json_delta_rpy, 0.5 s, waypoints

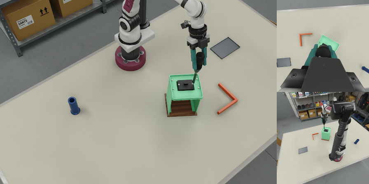R 421 46 1109, 35 -6 -93, -18 -98 0, 36. Camera 899 -643 2135, -43 33 -84, 61 79 0

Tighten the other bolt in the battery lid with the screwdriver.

{"arm": {"position": {"x": -3.2, "y": 0.6, "z": -12.4}, "rotation": {"roll": -0.2, "pitch": 0.3, "yaw": 0.1}, "grip": 0.01}}
